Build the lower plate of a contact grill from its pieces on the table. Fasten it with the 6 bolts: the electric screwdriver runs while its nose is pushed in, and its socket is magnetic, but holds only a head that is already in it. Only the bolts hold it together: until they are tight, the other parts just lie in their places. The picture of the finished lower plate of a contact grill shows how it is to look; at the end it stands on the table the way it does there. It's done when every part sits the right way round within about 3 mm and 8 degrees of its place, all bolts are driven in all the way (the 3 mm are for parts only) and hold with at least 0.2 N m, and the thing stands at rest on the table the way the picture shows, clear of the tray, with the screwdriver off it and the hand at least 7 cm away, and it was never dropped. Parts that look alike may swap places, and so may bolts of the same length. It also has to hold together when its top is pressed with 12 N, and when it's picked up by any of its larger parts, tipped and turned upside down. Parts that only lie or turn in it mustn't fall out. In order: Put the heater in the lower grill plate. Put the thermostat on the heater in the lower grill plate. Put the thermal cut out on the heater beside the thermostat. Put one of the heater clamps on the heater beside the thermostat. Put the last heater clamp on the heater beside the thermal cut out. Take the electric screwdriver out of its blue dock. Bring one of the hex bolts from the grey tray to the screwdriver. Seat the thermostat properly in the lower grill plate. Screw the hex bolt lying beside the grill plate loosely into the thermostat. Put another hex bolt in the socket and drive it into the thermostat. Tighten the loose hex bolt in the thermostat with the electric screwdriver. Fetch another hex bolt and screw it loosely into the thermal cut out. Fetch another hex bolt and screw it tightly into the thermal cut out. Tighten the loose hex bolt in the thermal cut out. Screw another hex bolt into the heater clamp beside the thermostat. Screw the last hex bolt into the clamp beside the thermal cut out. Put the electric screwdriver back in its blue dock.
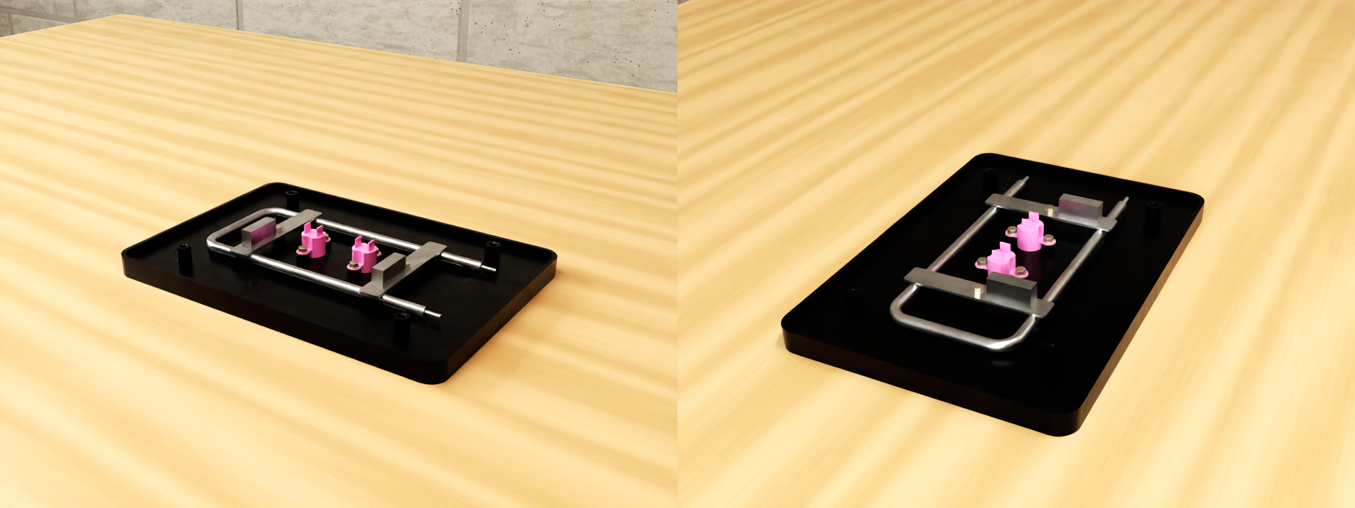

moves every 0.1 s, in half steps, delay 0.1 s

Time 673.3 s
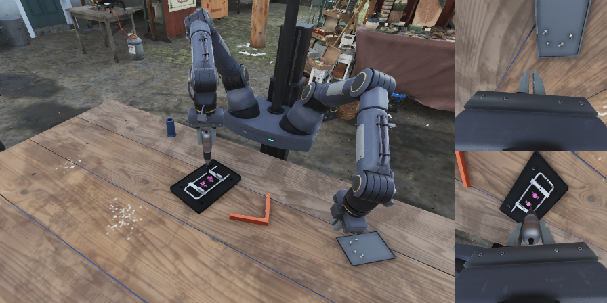C539 R485633425500600501400500496035e476553500 L589665361497599517497517401007e608574420

L555528451475538498500
L534534466482528497500
L517536483490516498500
L503532495494506500500
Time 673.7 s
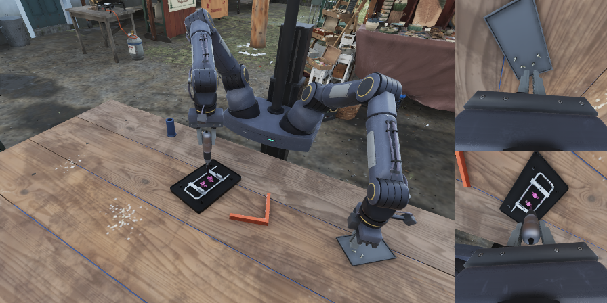C539 R485633425500600501400500496035e476553500 L600672351500600502471502404007e613577419

L498518501
L498506504
hold
hold
hold
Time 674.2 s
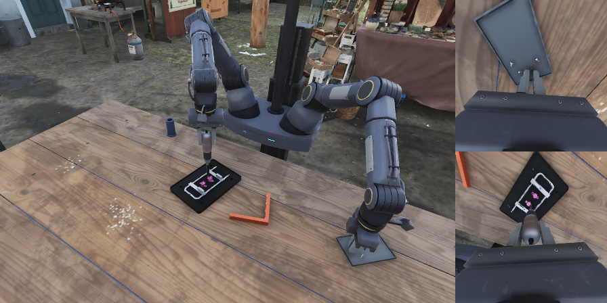C539 R485633425500600501400500496035e476553500 L600675351500600500470500405007e613579418

hold
hold
hold
hold
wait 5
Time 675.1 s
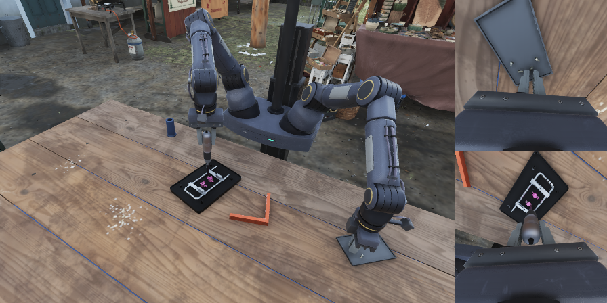C539 R485633425500600501400500496035e476553500 L600675351500600500470500404007e613579418

hold
hold
hold
hold
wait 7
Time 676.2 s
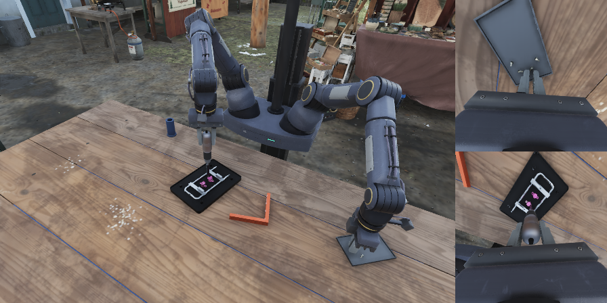C539 R485633425500600501400500496035e476553500 L600675351500600500470500404007e613579418

hold
hold
hold
hold
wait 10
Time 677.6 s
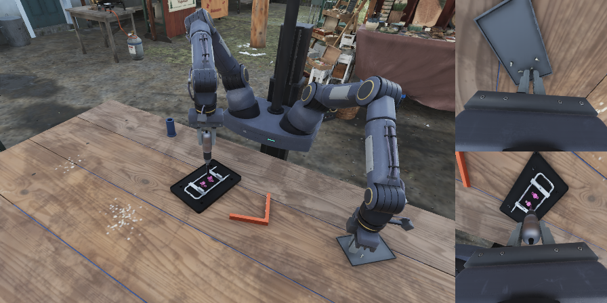C539 R485633425500600501400500496035e476553500 L600675351500600500470500404007e613579418

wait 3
R498498501
R500500500
R500504500
R500506503
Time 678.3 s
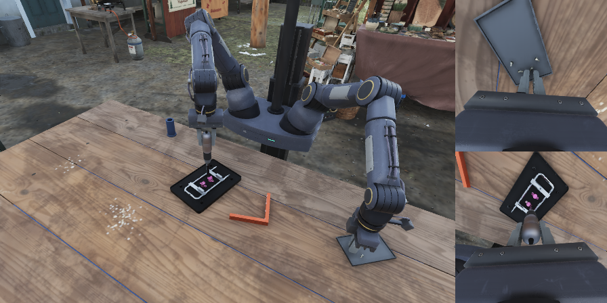C539 R485634425500600501400500496035e476553500 L600675351500600500470500404007e613579418

R500506503
R500506503
hold
R500500503
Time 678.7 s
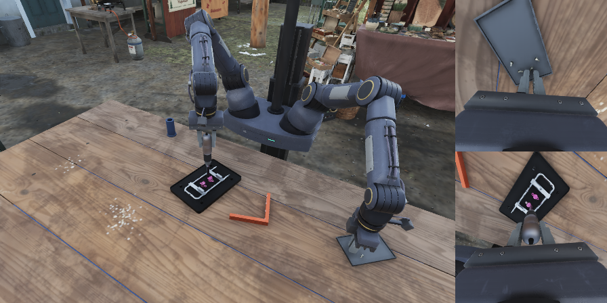C539 R485635425500600501400500496035e476554499 L600675351500600500470500404007e613579418

hold
hold
hold
hold
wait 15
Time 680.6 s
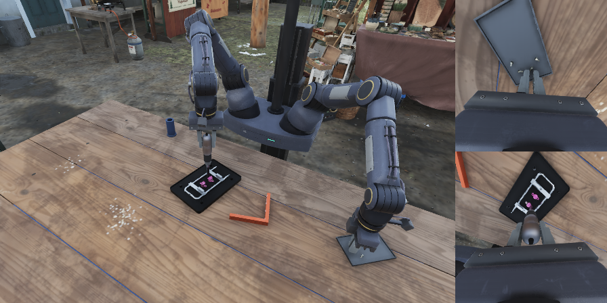C539 R485636425500600501400500496035e476554499 L600675351500600500470500404007e613579418

hold
hold
hold
hold
hold
hold
hold
hold
hold
hold
hold
hold
hold
hold
hold
hold
hold
hold
hold
hold
hold
hold
hold
hold
R500500503
hold
R500500503
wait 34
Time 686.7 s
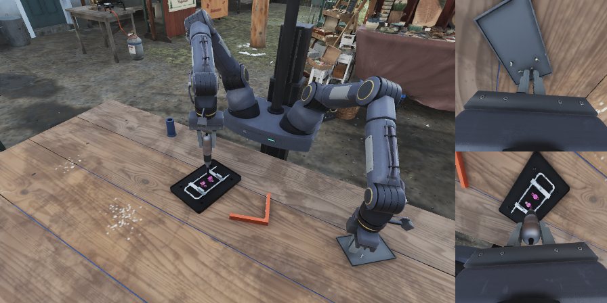C539 R485636425500600501400500496035e476554499 L600675351500600500470500404007e613579418

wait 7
R498502501
hold
R498504501
R500506503
R498506501
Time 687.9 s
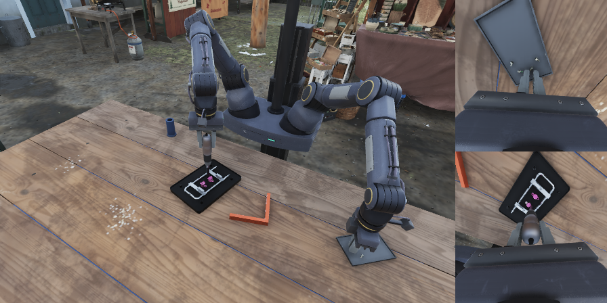C539 R485636425500600501400500496035e476554499 L600675351500600500470500404007e613579418

hold
R498504501
hold
hold
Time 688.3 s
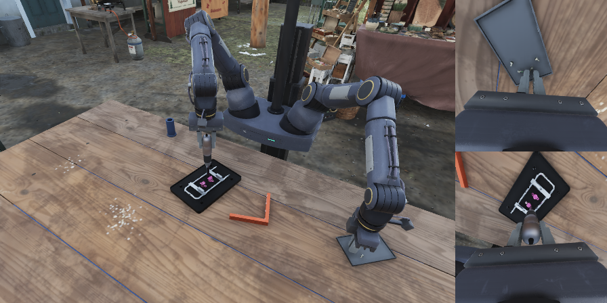C539 R485636424500600502400500496035e476554499 L600675351500600500470500404007e613579418

R498504504
hold
hold
R498506501
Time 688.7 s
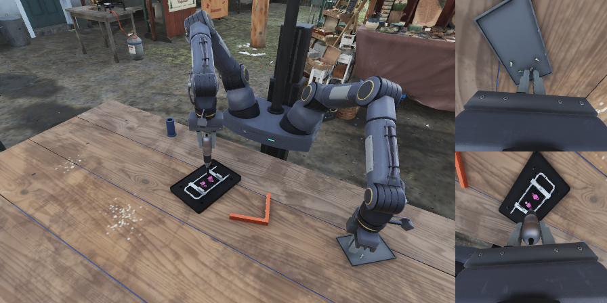C539 R485636425500600501400500496035e476554499 L600675351500600500470500404007e613579418

hold
hold
R500504503
hold
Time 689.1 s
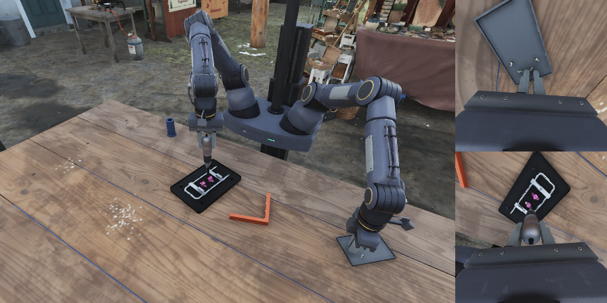C539 R485637425500600501400500496035e476554499 L600675351500600500470500404007e613579418

hold
hold
R500506503
hold
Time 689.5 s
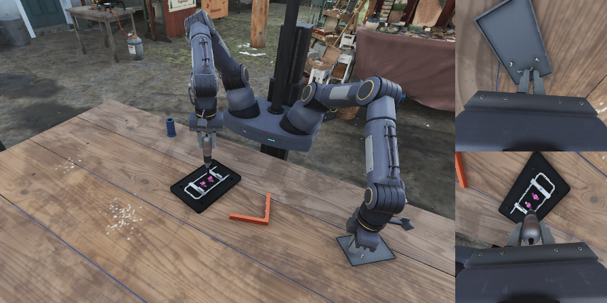C539 R485637425500600501400500496035e476554499 L600675351500600500470500404007e613579418

R498506501
R498506501
hold
R500506503
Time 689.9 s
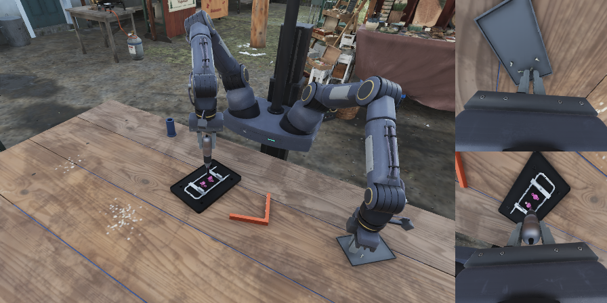C539 R485637425500600501400500496035e476554498 L600675351500600500470500404007e613579418

hold
R500506503
hold
R498506504
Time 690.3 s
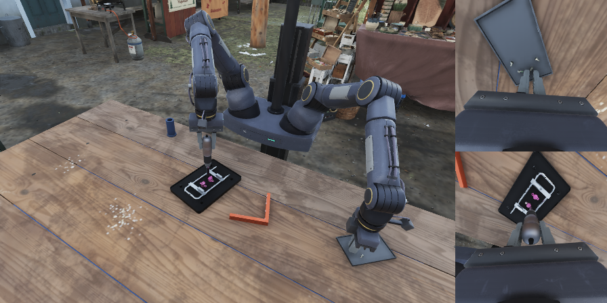C539 R485637425500600501400500496035e476554499 L600675351500600500470500404007e613579418

hold
hold
hold
hold
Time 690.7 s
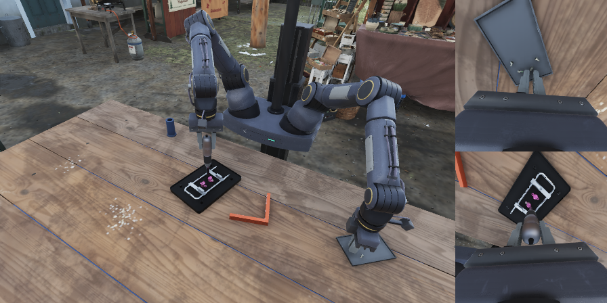C539 R485637425500600501400500496035e476554499 L600675351500600500470500404007e613579418

hold
hold
hold
hold
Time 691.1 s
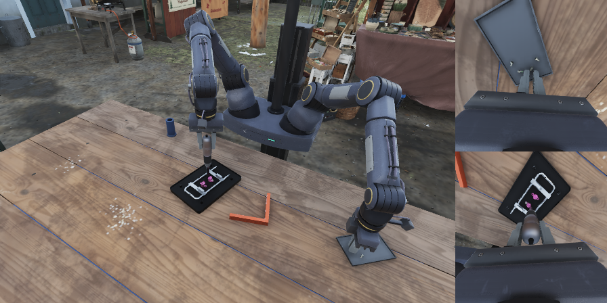C539 R485637425500600501400500496035e476554499 L600675351500600500470500404007e613579418

hold
hold
hold
hold
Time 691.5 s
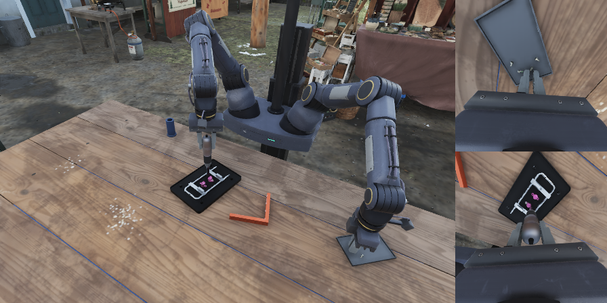C539 R485637425500600501400500496035e476554499 L600675351500600500470500404007e613579418

hold
hold
hold
hold
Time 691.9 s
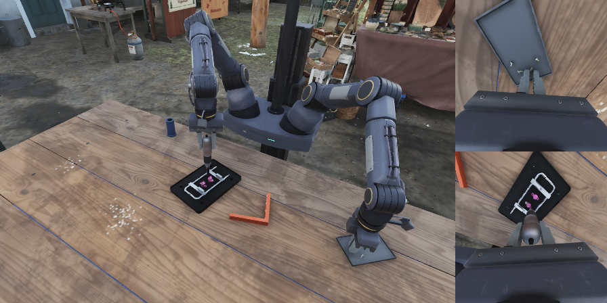C539 R485637425500600501400500496035e476554499 L600675351500600500470500404007e613579418

hold
hold
hold
R500502503
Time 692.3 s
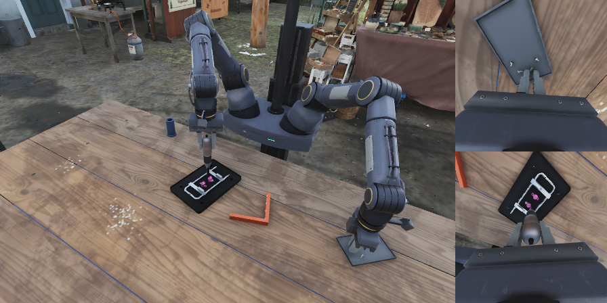C539 R485637425500600501400500496035e476554499 L600675351500600500470500404007e613579418

R500494503
R498482504
R500470506
R504458502
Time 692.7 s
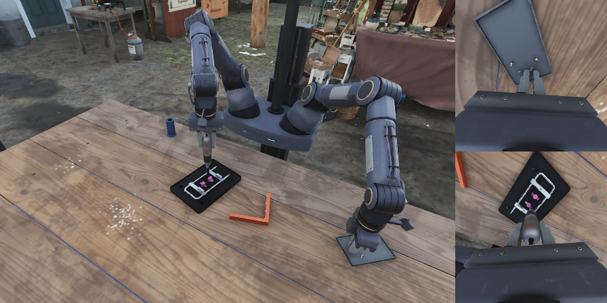C539 R485636425500600501400500496035e476554499 L600675351500600500470500404007e613579418

R516466491
R521482482
R521502482
R514514488
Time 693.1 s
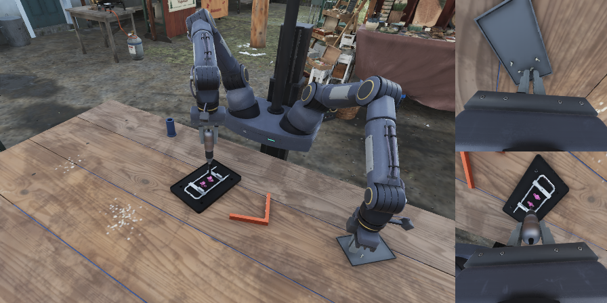C539 R487630423500600501400500496035e478553499 L600675351500600500470500404007e613579418

R505516496
R501512502
R500506503
hold
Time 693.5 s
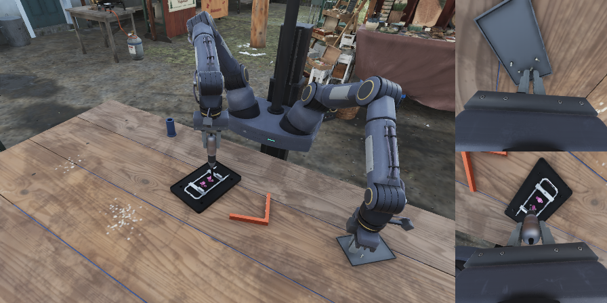C539 R489634421500600501400500496035e478554496 L600675351500600500470500404007e613579418

R500498503
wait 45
R498500501
R499502498
hold
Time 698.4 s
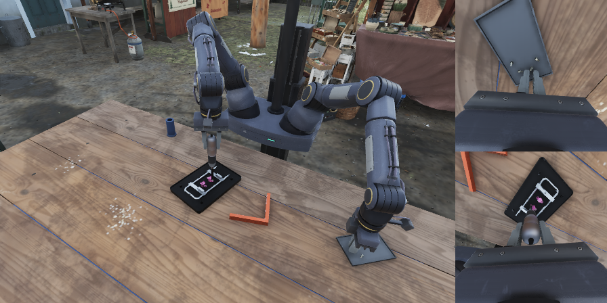C539 R489634421500600501400500496035e478555496 L600675351500600500470500404007e613579418

hold
R500498503
R500502503
R498504501
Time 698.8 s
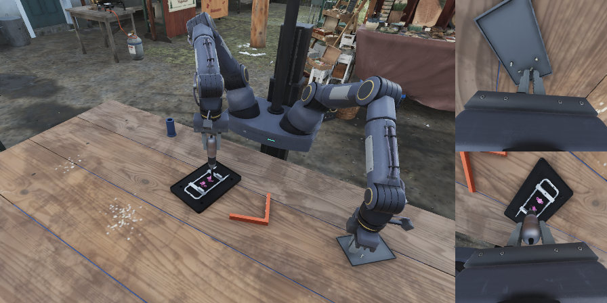C539 R489635421500600501400500496035e478555495 L600675351500600500470500404007e613579418

R498502501
R498502501
hold
hold
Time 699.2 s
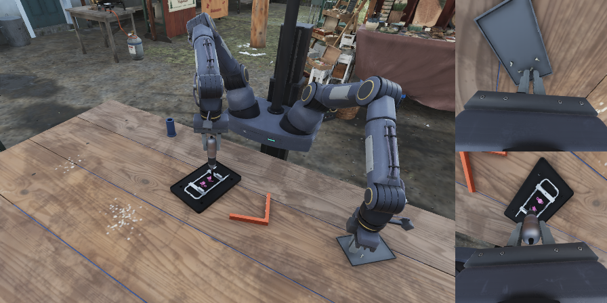C539 R489636420500600502400500496035e478555495 L600675351500600500470500404007e613579418

R500502503
hold
hold
hold
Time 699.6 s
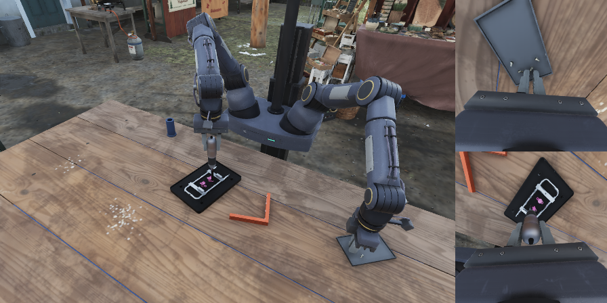C539 R489636420500600501400500496035e478555495 L600675351500600500470500404007e613579418

hold
hold
hold
hold
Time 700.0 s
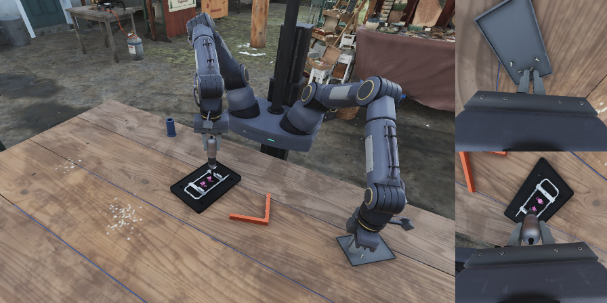C539 R489636420500600501400500496035e478555495 L600675351500600500470500404007e613579418

hold
hold
hold
hold
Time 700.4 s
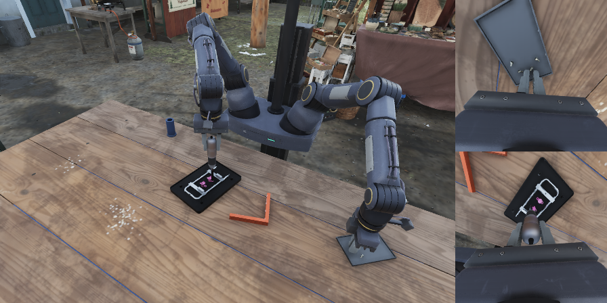C539 R489636420500600501400500496035e478555495 L600675351500600500470500404007e613579418

hold
hold
hold
hold
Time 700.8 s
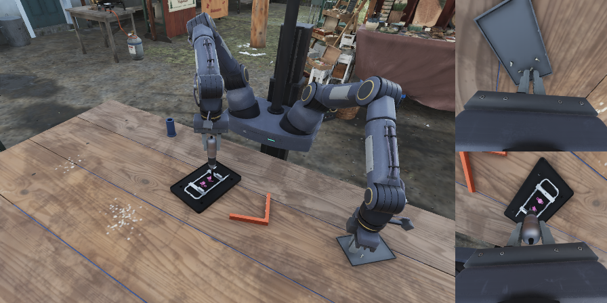C539 R489636420500600501400500496035e478555495 L600675351500600500470500404007e613579418

hold
hold
hold
hold
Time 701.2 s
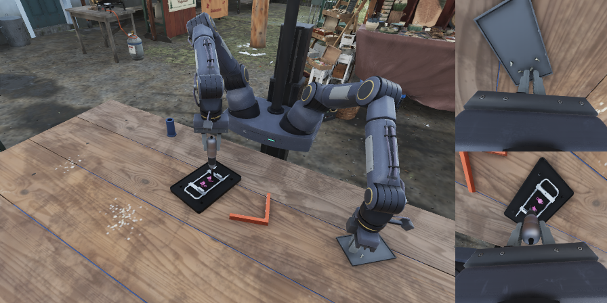C539 R489636420500600501400500496035e478555495 L600675351500600500470500404007e613579418

hold
hold
hold
hold
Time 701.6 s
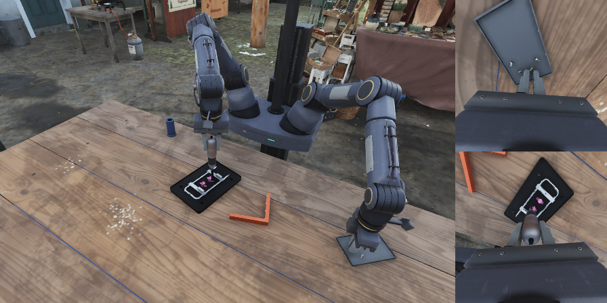C539 R489636420500600501400500496035e478555495 L600675351500600500470500404007e613579418

hold
hold
hold
hold
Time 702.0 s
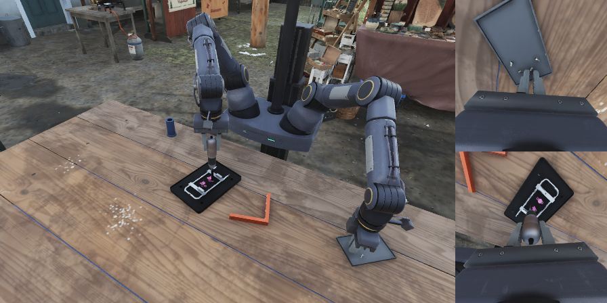C539 R489636420500600501400500496035e478555495 L600675351500600500470500404007e613579418

hold
hold
hold
hold
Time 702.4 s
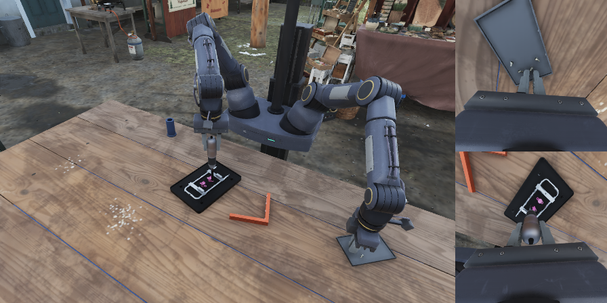C539 R489636420500600501400500496035e478555495 L600675351500600500470500404007e613579418

hold
hold
hold
hold
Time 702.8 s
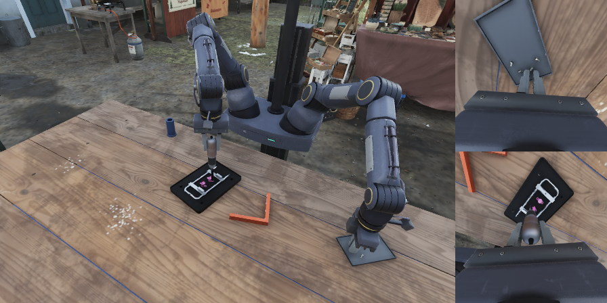C539 R489636420500600501400500496035e478555495 L600675351500600500470500404007e613579418

hold
hold
hold
hold
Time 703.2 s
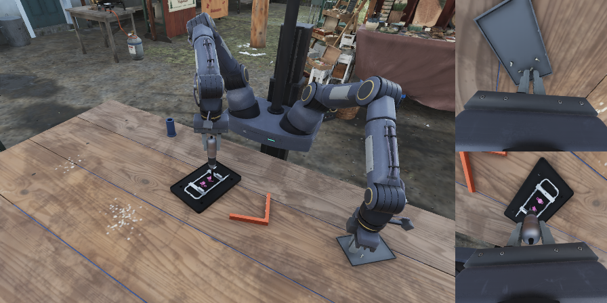C539 R489636420500600501400500496035e478555495 L600675351500600500470500404007e613579418

R500504503
hold
R500506503
hold
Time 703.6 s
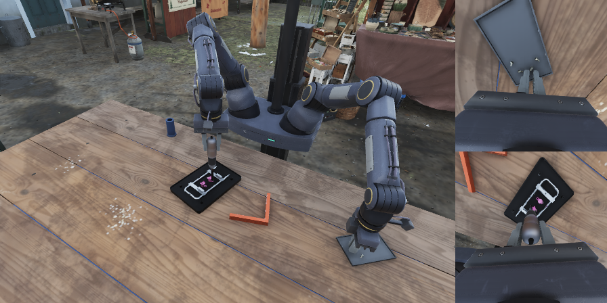C539 R489636421500600501400500496035e478555495 L600675351500600500470500404007e613579418

hold
R500506503
hold
hold
